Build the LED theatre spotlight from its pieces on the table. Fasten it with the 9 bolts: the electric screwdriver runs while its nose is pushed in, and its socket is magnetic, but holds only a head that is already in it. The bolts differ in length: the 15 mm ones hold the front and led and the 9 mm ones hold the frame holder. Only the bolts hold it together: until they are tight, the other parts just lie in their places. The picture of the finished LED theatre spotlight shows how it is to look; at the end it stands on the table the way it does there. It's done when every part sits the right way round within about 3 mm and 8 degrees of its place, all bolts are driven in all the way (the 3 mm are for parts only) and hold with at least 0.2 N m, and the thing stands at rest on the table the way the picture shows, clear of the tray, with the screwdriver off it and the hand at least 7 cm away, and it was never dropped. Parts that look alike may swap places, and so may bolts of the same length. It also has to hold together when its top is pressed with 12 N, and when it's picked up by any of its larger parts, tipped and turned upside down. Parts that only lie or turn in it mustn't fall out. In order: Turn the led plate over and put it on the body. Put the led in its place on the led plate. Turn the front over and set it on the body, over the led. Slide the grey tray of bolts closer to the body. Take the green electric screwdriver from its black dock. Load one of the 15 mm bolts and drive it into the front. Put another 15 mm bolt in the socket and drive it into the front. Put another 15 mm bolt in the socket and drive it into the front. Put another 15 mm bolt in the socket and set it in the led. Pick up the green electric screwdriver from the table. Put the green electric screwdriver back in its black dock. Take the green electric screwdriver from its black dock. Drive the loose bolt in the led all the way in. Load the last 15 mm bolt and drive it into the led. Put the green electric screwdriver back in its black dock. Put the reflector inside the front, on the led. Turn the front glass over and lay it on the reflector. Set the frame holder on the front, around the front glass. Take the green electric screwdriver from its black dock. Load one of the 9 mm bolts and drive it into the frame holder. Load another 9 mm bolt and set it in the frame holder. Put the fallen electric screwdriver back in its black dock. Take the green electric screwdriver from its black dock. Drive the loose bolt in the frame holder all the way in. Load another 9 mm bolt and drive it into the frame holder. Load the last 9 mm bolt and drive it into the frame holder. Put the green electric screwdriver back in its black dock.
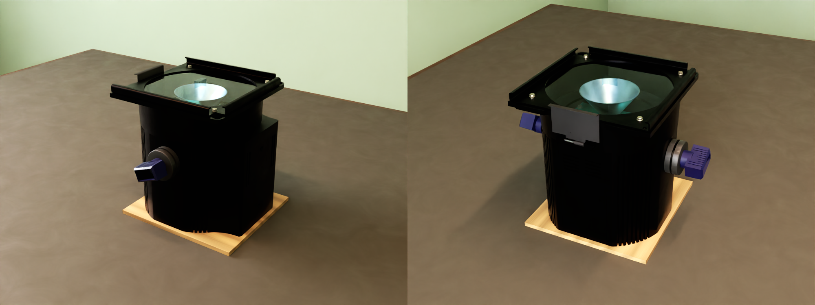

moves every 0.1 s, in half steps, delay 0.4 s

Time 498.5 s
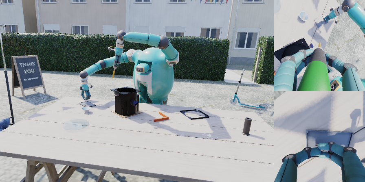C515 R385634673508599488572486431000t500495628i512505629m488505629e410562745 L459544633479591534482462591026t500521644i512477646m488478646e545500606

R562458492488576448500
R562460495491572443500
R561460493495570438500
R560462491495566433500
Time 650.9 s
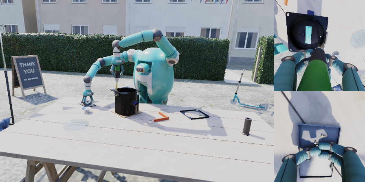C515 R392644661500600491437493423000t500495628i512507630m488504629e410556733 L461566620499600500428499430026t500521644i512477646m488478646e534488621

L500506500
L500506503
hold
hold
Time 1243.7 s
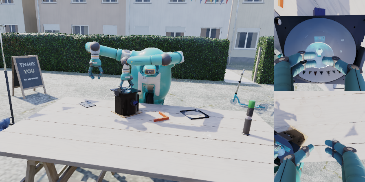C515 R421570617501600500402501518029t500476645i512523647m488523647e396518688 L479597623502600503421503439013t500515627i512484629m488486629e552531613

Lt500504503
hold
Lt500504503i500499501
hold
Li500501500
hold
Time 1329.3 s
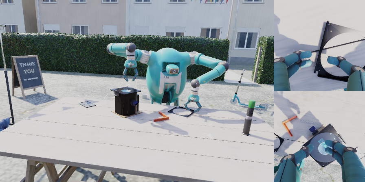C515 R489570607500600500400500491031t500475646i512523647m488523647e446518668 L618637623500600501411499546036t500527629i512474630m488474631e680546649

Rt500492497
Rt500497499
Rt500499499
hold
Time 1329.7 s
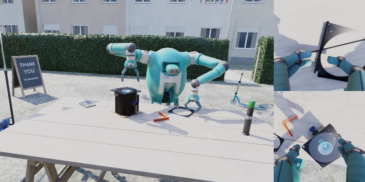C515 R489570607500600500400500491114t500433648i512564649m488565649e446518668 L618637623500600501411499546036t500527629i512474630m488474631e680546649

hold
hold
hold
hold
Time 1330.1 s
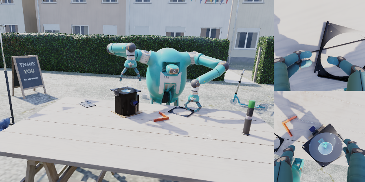C515 R489570607500600500400500491126t500425646i512574647m488573647e446518668 L618637623500600501411499546036t500527629i512474630m488474631e680546649

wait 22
R502500501500498500500t500505501i500496500m500496500 L500500500500504500500t500496500i500504500m500504500
R513502506500492500500t500513501i500488500m500489500 L499498502500520500500t500495500i500505500m500505500
R528512512500482500500t500512500 L499498502498534499500m500505500
R552526524500466500500t500509499i500490499m500490499 L499510502498526499500t500497500i500503500
R572532533500452500500t500506499i500490499m500491499 L499522502t500500499i500501500
R583534538500444500500t500505500i500489500m500490500 L502518501t500497498i500504499m500504499
R588538542500442500500t500506500i500488500m500489500 Lt500493496i500507497m500507497e498498499
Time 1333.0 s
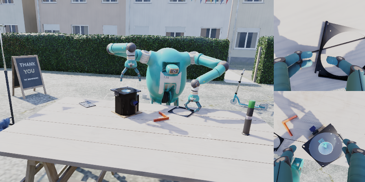C515 R490570607500600500401500489120t500431646i512568647m488568648e446518668 L617637623500600501414499551030t500524629i512477630m488477631e680546649

R589540540500442500500t500506500i500488498m500488500 L500500500t500493497i500507497m500507497
R589540537501442498500t500507500i500488494m500489496 Lt500502502i500498501m500498501
R587542536501442498500t500508500i500487488m500489491
R583546536500442500500t500508499i500488486m500487484
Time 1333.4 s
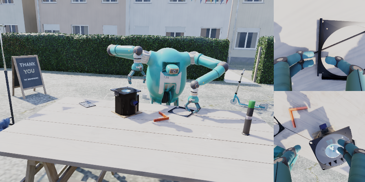C515 R504576614500600500410500457096t500442646i512555646m488555647e448521664 L617640623500600500421500561024t500522629i512480630m488480630e679547649

R578554535500442500500t500509495i500489490m500489487e545536446
R575560535501444498500t500509492i500490495m500490493
R574562534501442498500t500510489i500490499m500490498
R575562533500442500500t500512488i500495500m500495500
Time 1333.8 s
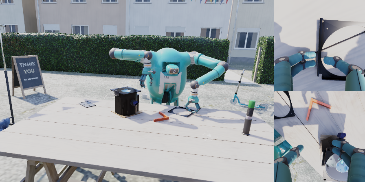C515 R523585622500600500437500423073t500449646i512538641m488540643e455527653 L617640623500600500421500561020t500519628i512482630m488483630e679547648

R576562534500442500500t500510492i500495500m500495500
R576562534500444500500t500507496m500496500
R574564534500444500500t500506499
R572562533500442497500t500505500
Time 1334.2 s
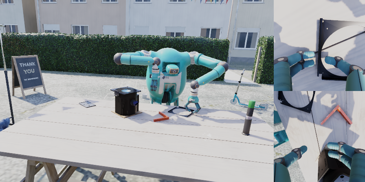C515 R540598630500600501476500403047t500462638i512525631m488527631e466537641 L617640623500600500421500561023t500521629i512481630m488481630e679547648

R572560533500442497500t500504500
R572560533500442500500t500504499i500498499m500498499
R575562533500442500500t500506497i500495498m500496498e588534486
R574564530500444500500t500508496i500494497m500494497
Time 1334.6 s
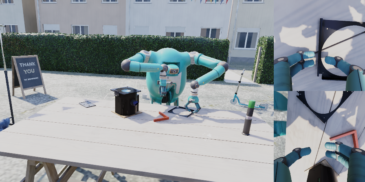C515 R556612638499600500519501402031t500473630i512520631m488521631e483549632 L617640623500600500421500561023t500521629i512481630m488481630e679547648

R564560527500452500500t500501501i500502501m500501501
R548554522501464498500t500498502
R525546513500480497500i500504502
R507536505
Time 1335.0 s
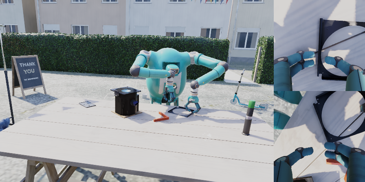C515 R572625645499600500560501420023t500478629i512518630m488519630e501558628 L617640623500600500421500561023t500521629i512481630m488481630e679547648

R499520502
R500506500500500500500
hold
hold
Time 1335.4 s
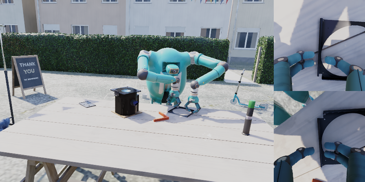C515 R583637650499600500580501439023t500480629i512519631m488519631e513564629 L618640623500600500421500561023t500521629i512481630m488481630e679547648

hold
hold
hold
hold
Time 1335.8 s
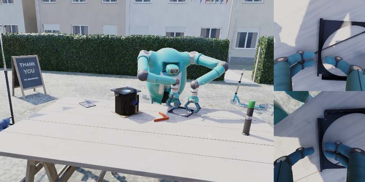C515 R583640650499600500580501440023t500479629i512520631m488520631e513566629 L617640623500600500421500561023t500521629i512481630m488481630e679547648

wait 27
R500508500 L498508499
R501518498 L500520497
R501522498 L500524500
R500520500 L500522500
R500512500 L500514500
L500506500
hold
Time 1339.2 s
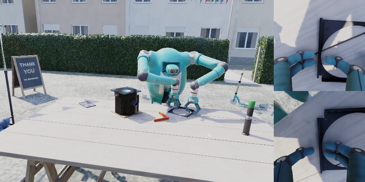C515 R583642650499600500580501440023t500479629i512520631m488520631e513567629 L617642623500600500421500561023t500521629i512481630m488481630e678548648

Rt500506500i500495500m500495500 Lt500494500i500504500m500504500
hold
Li500504500m500504500
Rt500503500i500495500m500495500 Lt500497501i500504501m500504501
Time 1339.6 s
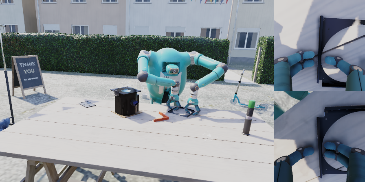C515 R583644649499600500580501440023t500479629i512519630m488520630e513568630 L617644623500600500421500561023t500521629i512481630m488481630e678550648

Rt500502500m500495500 Lt500498501i500504501m500504501
Rt500502500i500496500m500500501 Lt500498501i500504501m500504501
Rt500503500i500495500m500501500 Lt500497500i500505500m500505500
Rt500504500 Lt500497500i500505500m500505500
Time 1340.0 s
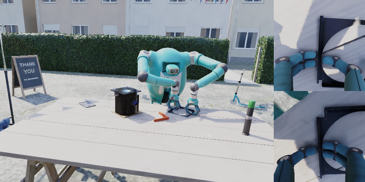C515 R583644649499600500580501440013t500485629i512515630m488515630e513568630 L617645623500600500421500561014t500516629i512484630m488484630e678550648

Rt500504500i500501500m500502500 Lt500501500i500505500m500505500
Rt500501499i500499499m500498499 Li500505500m500505500
Rt500503497i500496497m500495498 Lt500500499i500500499m500499500
Rt500505496i500493497m500493497 Lt500496498i500501499m500501499
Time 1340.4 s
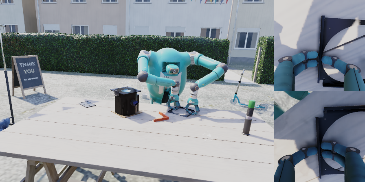C515 R583644649499600500580501440008t500487629i512511630m488513630e513568630 L617644623500600500421500561007t500513630i512489630m488489630e678550648

Lt500493497i500502498m500502498
Rm500494498 Lt500496498i500502499m500502499
Rt500506497 Lt500498499i500501500m500501500
hold
Lt500498499
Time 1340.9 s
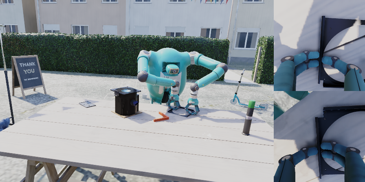C515 R583644649499600500580501440006t500488629i512511630m488512630e513568630 L617645623500600500421500561004t500513629i512492630m488492630e678550648

hold
hold
Ri500493497
Rm500494497
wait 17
Rt500505497
hold
hold
hold
hold
hold
hold
hold
hold
hold
hold
hold
hold
hold
R497492500 L502494501
R497480498 L500482497
R490462479500494500500 L495462482500494500500
R478450458500488500500 L487448469500488500500
R467438436500484500500 L482436456500484500500e484462484
R459428423502480501500m500494496 L478430448500480500500
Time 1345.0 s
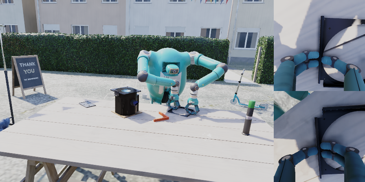C515 R583643649499600500580501440006t500488629i512510631m488512630e513568630 L617644624500600500421500561004t500513629i512492630m488492630e678550648

R455420415502478501500 L476424444500478500500
R453418414502478501500 L471422443502478501500
R455422415500478500500i500494496e456430501 L472424446502478501500
R457424414500478500500 L472426446500478500500
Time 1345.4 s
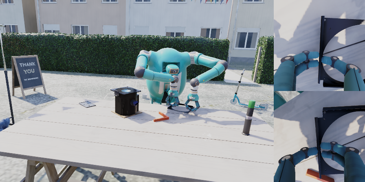C515 R578631639500600500585500448006t500488629i512510631m488512630e507559627 L614632616500600500415500553004t500513629i512492630m488492630e676544646

R458424413500476500500 L470426445500478500500
R458428413500476503500 L469426447500478500500e452464481
R460430411499478502500t500505498 L469424447500476500500
R463428413500478500500 L469424447500478500500
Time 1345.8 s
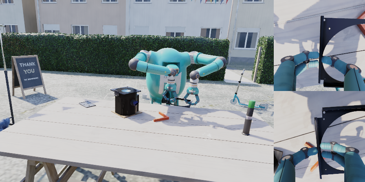C515 R568614620500600500593500463006t500488629i512510630m488512630e496544626 L608615604499600500407499538004t500513629i512492630m488492630e670537643

R462428415500478500500 L467428446500478500500
R464430419499480502500 L468430448500480500500
R475446438499484502500t500506497i500493496m500493496 L476446461498484499500
R485466463500488500500 L485464473498490499500
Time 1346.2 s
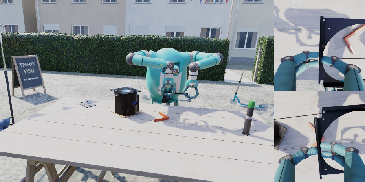C515 R559598601500600500598500479006t500488629i512510630m488512630e490533627 L601598592499600500402499521004t500513629i512492630m488492630e660529639

R494484481 L495482487
Rm500493497 L498494496500498500500
R500502500499500502500
hold
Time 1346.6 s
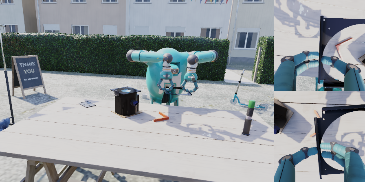C515 R552584585500600501600500493006t500488629i512510630m488512630e491527628 L595585582500600500400499508004t500513629i512492630m488492630e648524636

hold
hold
hold
hold
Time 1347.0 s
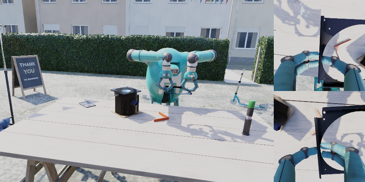C515 R552583584500600500600500494005t500488629i512510630m488512630e491527627 L595584581499600500400499506004t500513629i512492630m488492630e646523636

hold
B500500499
B500500493
B500500484
B500500472
B500501461
B500501451
B500501443
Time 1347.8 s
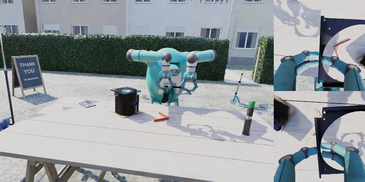C515 R550583584500600500600500493006t500488629i512510630m488512630e491527628 L593584581499600500400499508004t500513629i512492630m488492630e645523635

B500501436
L500500500 B500501430
B499501426
B499502423
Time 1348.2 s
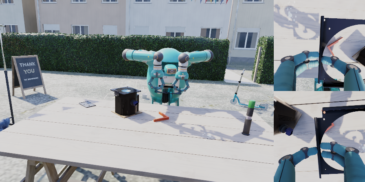C515 R534583589500600500598500480005t500488629i512510630m488512630e482527638 L576584580500600500402499520004t500513629i512492630m488492630e636523628

B500502422
B500501422
R501500498502500501500m500493496 B500501425
B500501429
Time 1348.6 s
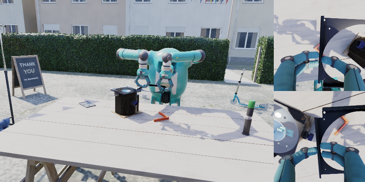C515 R508583601500600500591500460005t500488629i512510630m488512630e468527659 L547584583500600501409500541004t500513629i512492630m488492630e617523618

B500501435
B500501442
B500501450
R500500500 B500501459
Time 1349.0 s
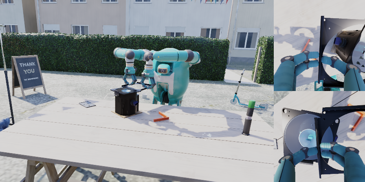C515 R484583619500600500580500439005t500488629i512510630m488512630e459527686 L518584593500600501421500561004t500513629i512492630m488492630e594523611

B500501469
B500500480
Ri500494497
hold
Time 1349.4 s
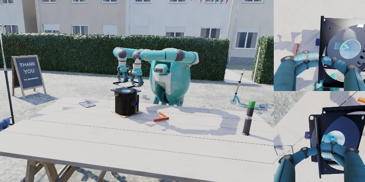C515 R470583636500600500568500427005t500488629i512510630m488512630e456527707 L499584605500600500432500573004t500513629i512492630m488492630e575523609

hold
hold
hold
hold
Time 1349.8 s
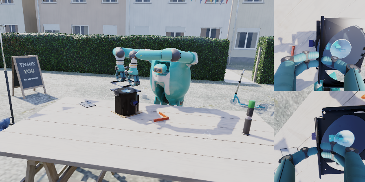C515 R466583642500600500565500424006t500488629i512510630m488512630e456527715 L494584609500600500436500577004t500513629i512492630m488492630e568523610

hold
hold
hold
hold
hold
hold
hold
hold
hold
hold
hold
hold
hold
hold
hold
hold
Li500502499
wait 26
R501504496 L502502497
R501522488500498500500 L504520491498498499500
R503540485498498499500 L504536488
R501538491 L502538494
R500520497 L500522500
